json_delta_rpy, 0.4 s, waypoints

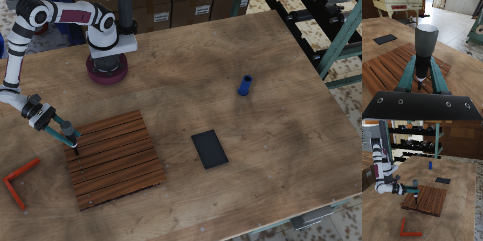R 393 -186 171, 70 64 -31, 67 -74 -1, 29. Camera 1003 -117 1210, -47 24 -85, 32 94 8

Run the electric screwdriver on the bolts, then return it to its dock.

{"arm": {"position": {"x": -0.1, "y": 0.3, "z": -1.4}, "rotation": {"roll": -0.1, "pitch": 0.1, "yaw": 0.1}, "grip": 0.00}}
